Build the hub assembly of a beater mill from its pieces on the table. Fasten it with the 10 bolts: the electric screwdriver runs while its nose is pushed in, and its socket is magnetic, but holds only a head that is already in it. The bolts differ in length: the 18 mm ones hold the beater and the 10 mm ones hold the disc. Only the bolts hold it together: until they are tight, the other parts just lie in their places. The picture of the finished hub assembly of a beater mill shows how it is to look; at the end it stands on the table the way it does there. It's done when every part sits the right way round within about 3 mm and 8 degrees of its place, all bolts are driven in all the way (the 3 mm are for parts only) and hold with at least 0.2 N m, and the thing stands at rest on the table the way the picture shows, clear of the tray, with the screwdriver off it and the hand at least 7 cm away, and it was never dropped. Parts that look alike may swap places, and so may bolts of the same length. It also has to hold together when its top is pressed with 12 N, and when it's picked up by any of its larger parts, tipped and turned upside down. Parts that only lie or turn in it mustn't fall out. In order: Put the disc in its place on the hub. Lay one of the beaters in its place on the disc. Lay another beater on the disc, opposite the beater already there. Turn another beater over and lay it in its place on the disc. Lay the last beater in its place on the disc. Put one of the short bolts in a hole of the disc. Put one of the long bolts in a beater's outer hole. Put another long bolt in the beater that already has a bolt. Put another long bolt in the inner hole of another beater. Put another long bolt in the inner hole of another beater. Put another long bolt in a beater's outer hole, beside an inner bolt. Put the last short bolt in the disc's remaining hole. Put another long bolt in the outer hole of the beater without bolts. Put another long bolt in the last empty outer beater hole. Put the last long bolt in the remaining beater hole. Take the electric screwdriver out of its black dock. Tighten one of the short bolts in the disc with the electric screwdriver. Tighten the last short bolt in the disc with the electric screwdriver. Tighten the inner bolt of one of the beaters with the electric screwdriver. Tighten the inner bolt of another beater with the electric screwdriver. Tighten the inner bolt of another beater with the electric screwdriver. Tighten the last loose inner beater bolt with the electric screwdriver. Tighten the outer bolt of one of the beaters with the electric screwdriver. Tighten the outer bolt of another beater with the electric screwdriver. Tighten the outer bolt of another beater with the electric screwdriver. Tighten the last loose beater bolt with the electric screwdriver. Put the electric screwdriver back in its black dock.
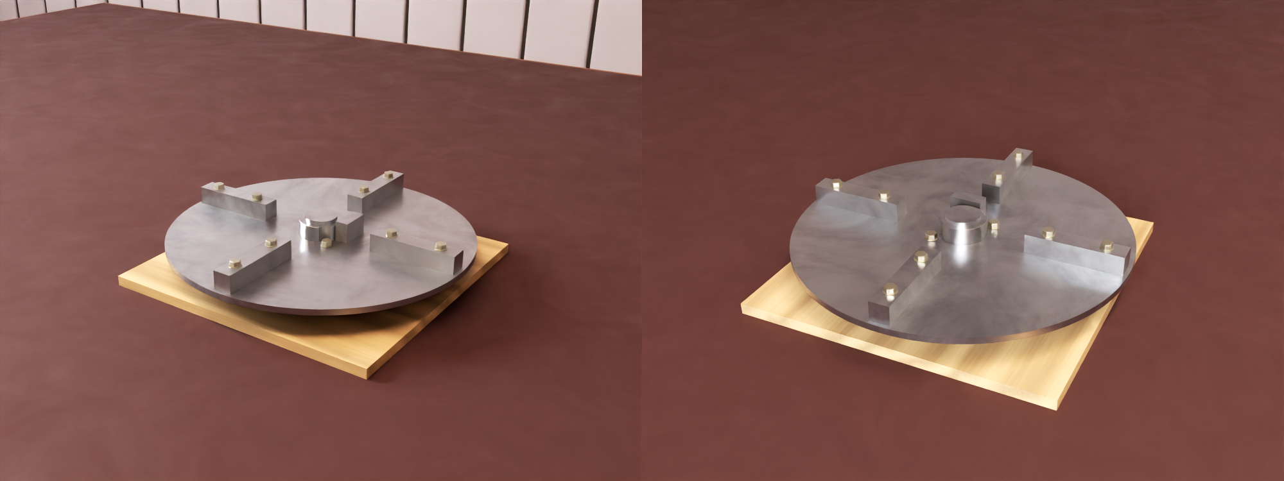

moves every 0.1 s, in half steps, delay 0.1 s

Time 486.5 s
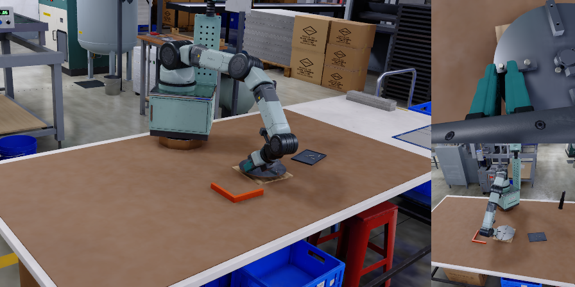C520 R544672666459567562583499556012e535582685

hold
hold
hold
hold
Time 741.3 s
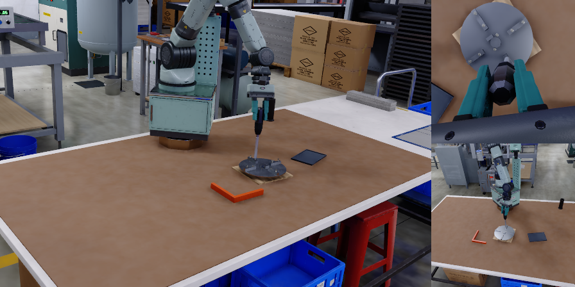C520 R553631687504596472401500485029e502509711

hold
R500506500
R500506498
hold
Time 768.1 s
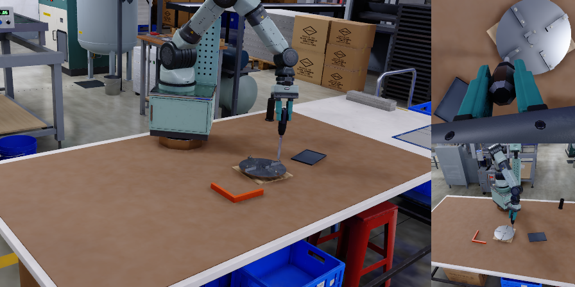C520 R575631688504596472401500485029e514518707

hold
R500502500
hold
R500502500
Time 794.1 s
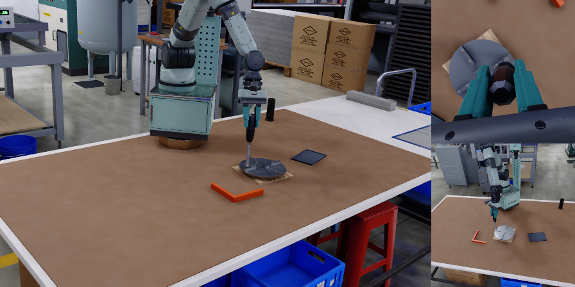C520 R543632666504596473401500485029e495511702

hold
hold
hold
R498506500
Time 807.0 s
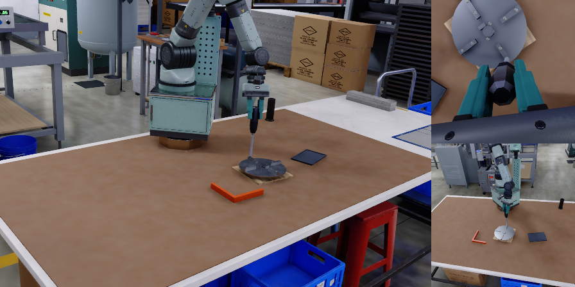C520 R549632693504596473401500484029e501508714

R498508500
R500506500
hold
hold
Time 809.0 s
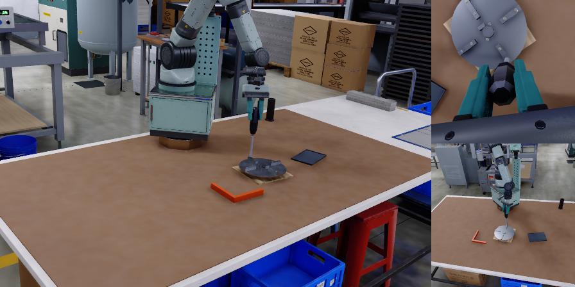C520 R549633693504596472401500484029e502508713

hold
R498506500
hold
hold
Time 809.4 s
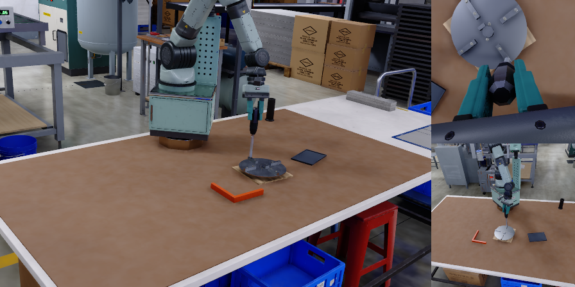C520 R549633693504596472401500484029e502508713

hold
hold
R500506502
hold
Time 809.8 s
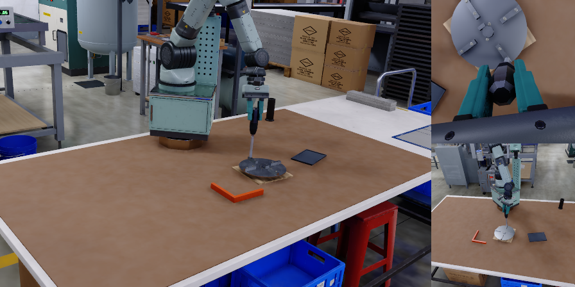C520 R549633693504596472401500484029e502508713

hold
hold
R500506500
hold
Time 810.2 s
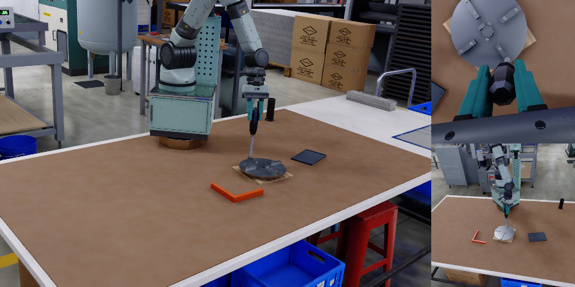C520 R549634693504596472401500484029e503508713

hold
R498506500
hold
hold
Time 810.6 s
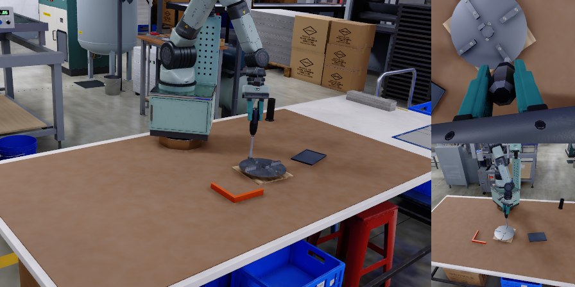C520 R549634693504596472401500484029e503508713

R500506500
hold
hold
hold
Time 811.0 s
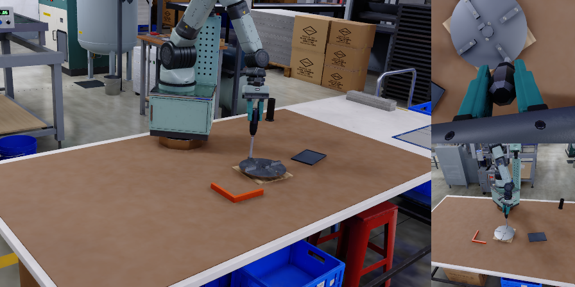C520 R549634693504596473401500484029e503508713

R500506500
hold
hold
hold
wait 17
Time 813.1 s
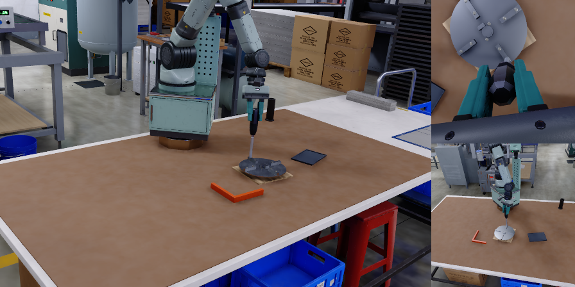C520 R549634693504596472401500485029e503509713

hold
hold
hold
hold
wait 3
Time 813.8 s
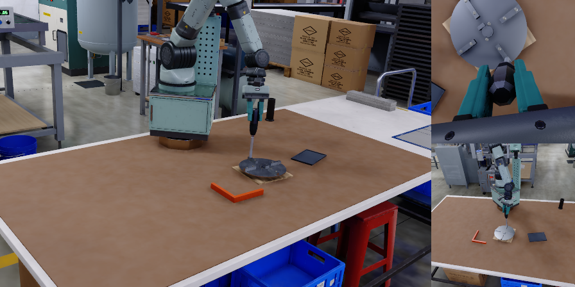C520 R549634693504596472401500485029e503509713

hold
hold
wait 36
Re499506485
R498506500e491510472
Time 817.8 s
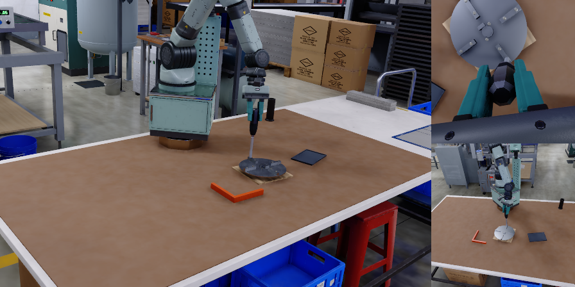C520 R549634693504596472401500485029e503509713

Re487514463
Re488516461
Re487516463
R500498500
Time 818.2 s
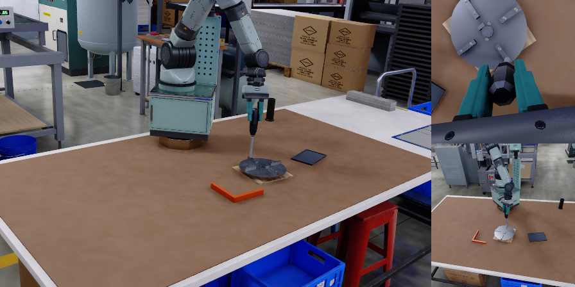C520 R549634693504596472401500484029e500510707

R500490500
R500482500
R500472500
R502472502
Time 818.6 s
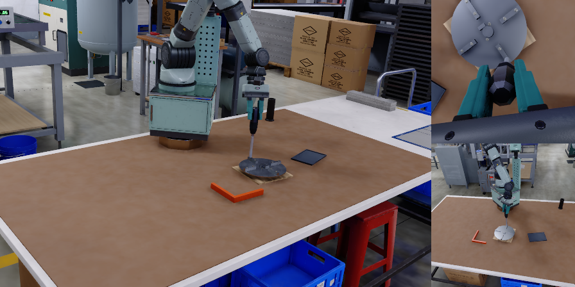C520 R549632693504596473401500485029e498510705

R505478503500498500500
R513470509500494500500
R523456517500490500500
R534440523500484500500e480486518
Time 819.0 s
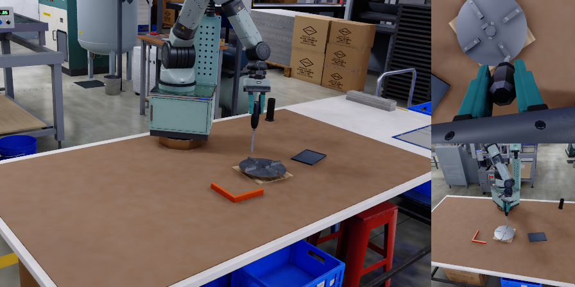C520 R550626694505596473402500483029e494508708

R547430532500478500500
R553436541500472500500
R560444549500468500500
R562462555500468500500
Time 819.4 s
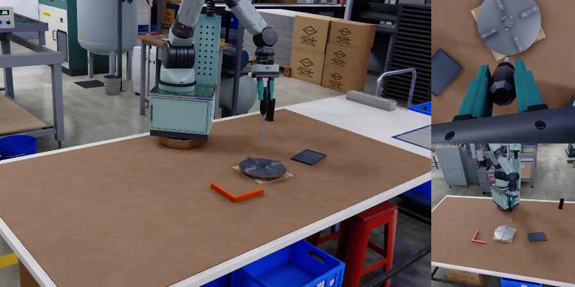C520 R559613701509596474406500467029e491505712

R567478563500466498500
R566490568500464498500
R567492575500462500500
R563496582500462500500
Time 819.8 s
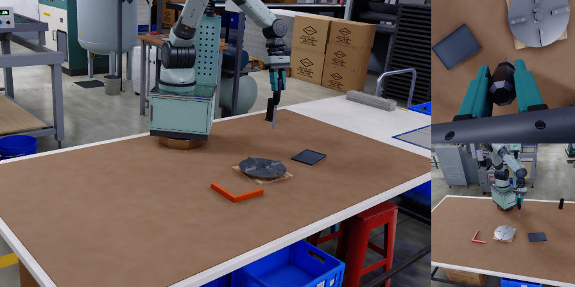C520 R573607714515596477417500445029e497507712

R558498585500462500500
R552500586500464500500
R551500592502464500500
R545498591502464498500
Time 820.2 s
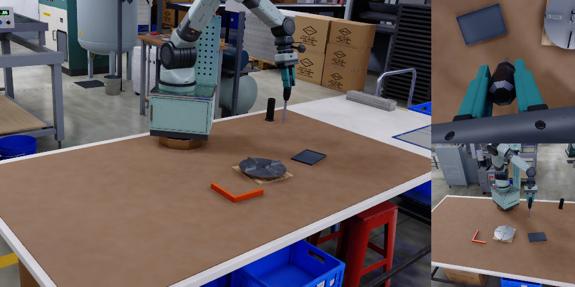C520 R586607732520596482436499424029e509512712

R542498594500464498500
R536500595500466500500
R531500600500466500500
R525500597500466498500
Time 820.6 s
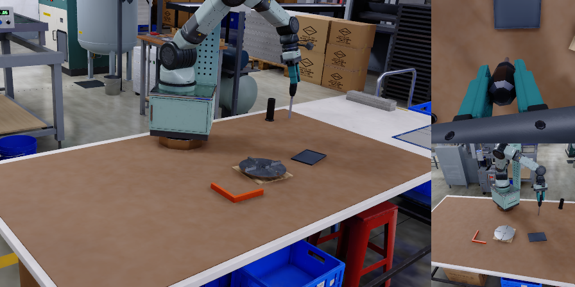C520 R595607752525596488458500409029e520517716

R523500600500466500500e548528526
R520498604502466500500
R516498603502468500500
R510498602500470498500
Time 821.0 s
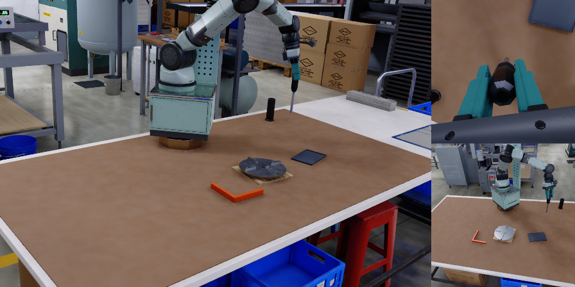C520 R600607774527596495482500402029e530523722

R504498603500468500500
R499498606500468500500
R495498603500468500500
R492498602500468500500
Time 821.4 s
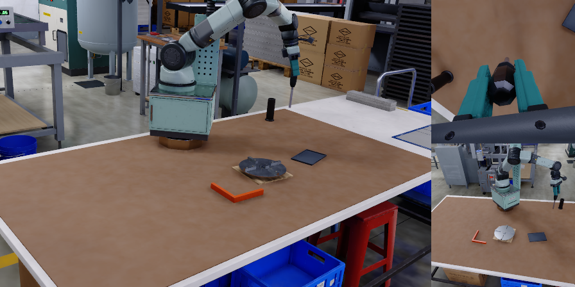C520 R601607796527596501506500400029e538527733

R488498600502470500500e527526548
R483498603502470498500
R478498598500472498500
R473498601500470500500
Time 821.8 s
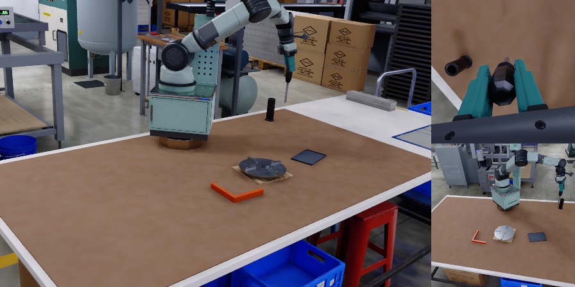C520 R598607818526596508528500404029e544533744

R470498598500470500500
R469500594500472500500
R468502589502474500500e511526557
R470508576502478500500
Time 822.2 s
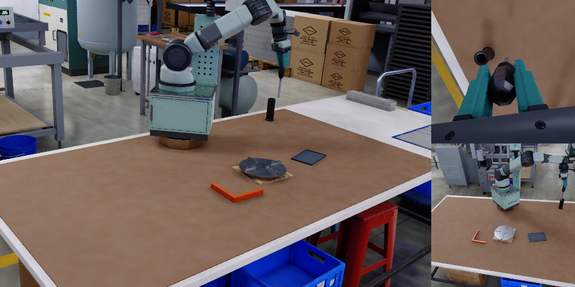C520 R592607840524596513549500413029e546537758

R476510558500482500500e509528536
R487510536500490500500
R495510515500496500500e511522506
R497506505
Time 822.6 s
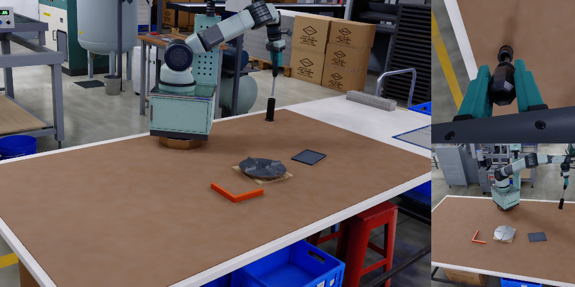C520 R587609852522596516560500420029e548542766

hold
hold
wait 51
R500500500
R500504500
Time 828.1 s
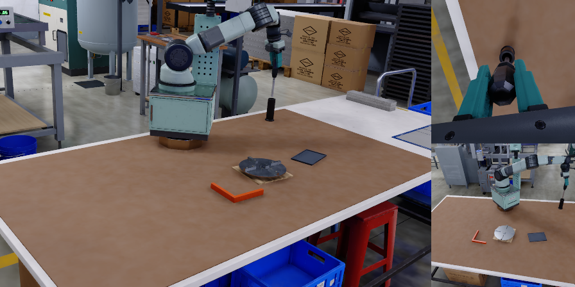C520 R587610853521596516560500420029e549544766

R500510500
R500518500
R500526500
R500534500
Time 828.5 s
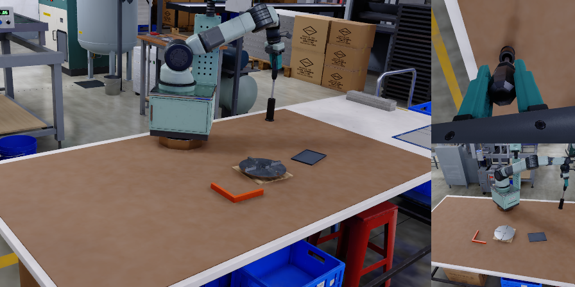C520 R587613853521596516560500420029e550545766

R500542500
R500544500
R500544500
R500544498
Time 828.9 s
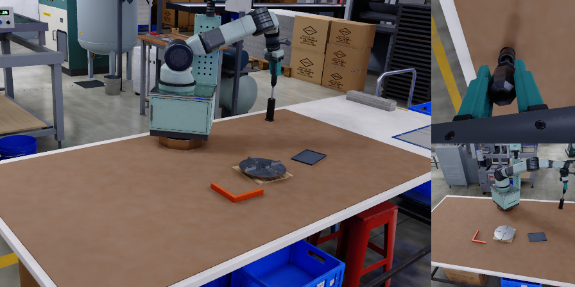C520 R587622853522596516560500420029e551549767

R500536498e511522498
R500524498
R500514500
hold
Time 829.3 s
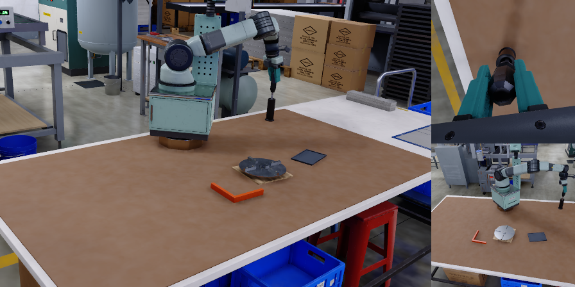C520 R587630853521596516560500420029e553553767

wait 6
R500500500
R500504500e505510497
R498508500
R498510500
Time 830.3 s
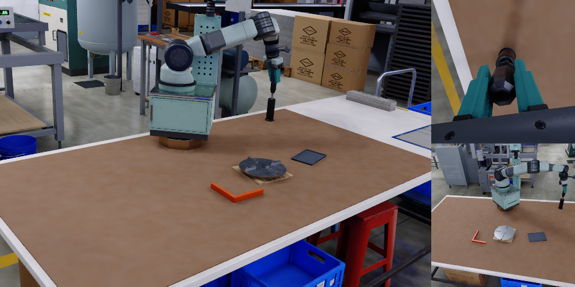C520 R587630853522596516560500420029e553554767

R500510500
R500510500
R500510500
R500510502
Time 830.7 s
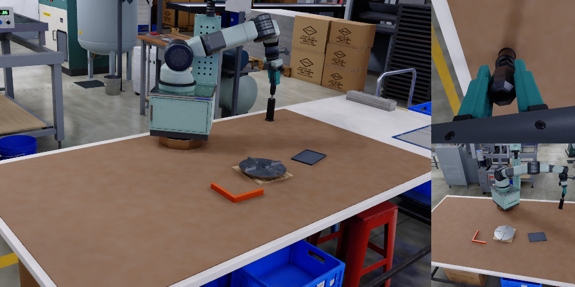C520 R587633853521596516560500420029e554555767

R500510500
R500510500
R500510500
R500510500
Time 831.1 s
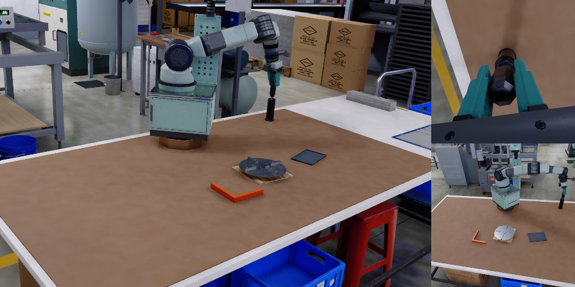C520 R587635853521596516560500420029e554557768

R500510500
R500510500
R500510500
R500510500
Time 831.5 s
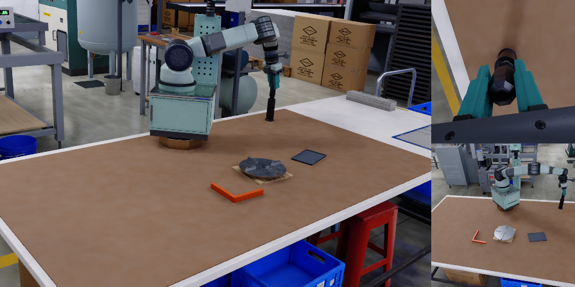C520 R587638853521596516560500420029e555558768

R500508500
R500506498
R500504498
R500504500
